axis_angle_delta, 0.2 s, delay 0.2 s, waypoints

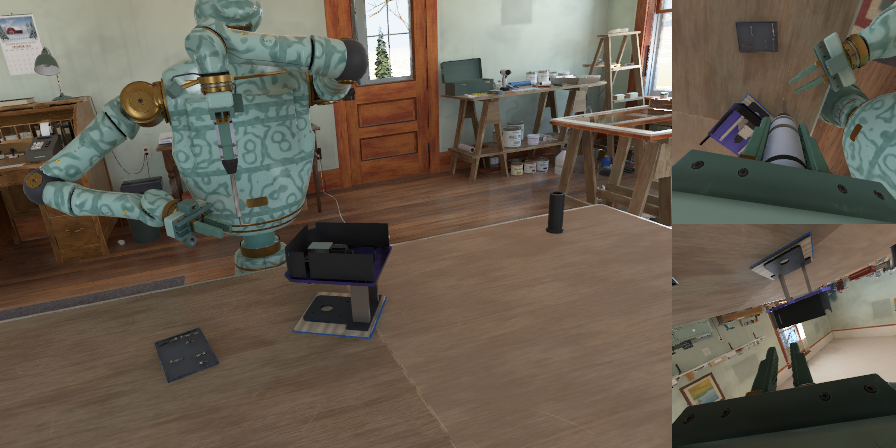R 380 -102 191, 70 69 -16, -69 72 11, 18. L 405 -62 365, 0 0 -100, -100 -1 0, 36. Base. Camera 1404 -89 537, -91 22 -34, 27 96 -9

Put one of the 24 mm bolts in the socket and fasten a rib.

right position: 3.8 -3.4 -0.7; rotation: 0.15 0.95 -0.26 27.3; gripper: 2.0
left position: 4.2 3.8 2.5; rotation: 0.20 0.16 0.97 0.6; gripper: 2.6
base: 0.0 -0.1 0.0
